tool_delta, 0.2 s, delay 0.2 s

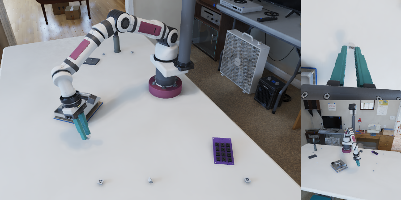R -245 655 689, 19 98 -9, -32 -3 -95, 16. Camera 721, 0 59 81, 100 0 0

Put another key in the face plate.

R450430474497456502493
